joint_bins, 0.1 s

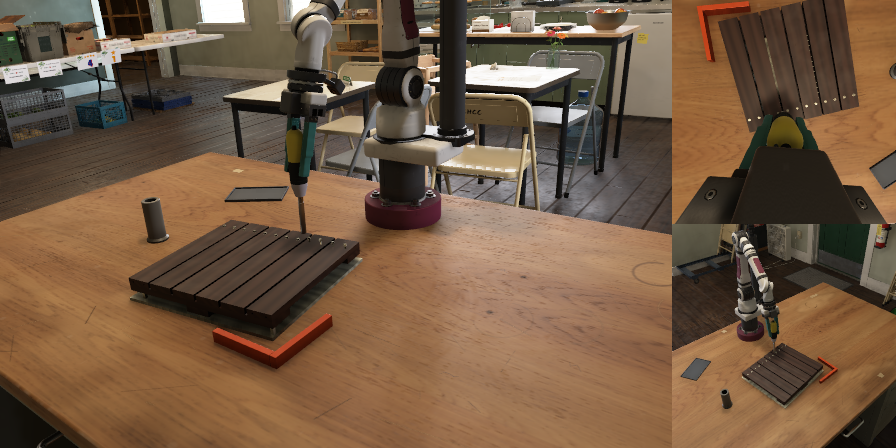R joints 7 -4 136 -13 40 -5, 291 -40 190, 23 -5 -97, -18 -98 1, 33. Camera 1049 673 506, -71 -59 -38, -62 78 -7

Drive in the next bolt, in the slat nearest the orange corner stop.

126 128 128 127 128 131 0
